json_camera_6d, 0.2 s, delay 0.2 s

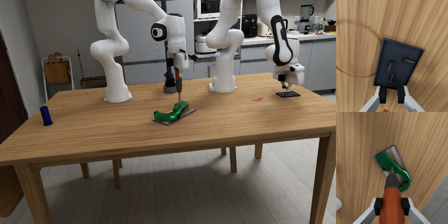R 55 -200 1242, 8 92 38, 34 34 -88, 30. L 712 -150 1454, 7 92 38, 35 33 -87, 18. Camera 519, -7 -92 -38
{"right": {"position": [0.055, -0.200, 1.242], "rotation": [0.937, -0.197, 0.290, 0.342, 0.335, -0.878], "gripper": 0.030}, "left": {"position": [0.712, -0.150, 1.454], "rotation": [0.933, -0.193, 0.303, 0.353, 0.332, -0.875], "gripper": 0.018}}

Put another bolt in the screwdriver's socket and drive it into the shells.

{"right": {"position": [0.081, -0.251, 1.205], "rotation": [0.937, -0.194, 0.290, 0.341, 0.334, -0.879], "gripper": 0.000}, "left": {"position": [0.715, -0.127, 1.464], "rotation": [0.928, -0.197, 0.315, 0.366, 0.329, -0.871], "gripper": 0.018}}
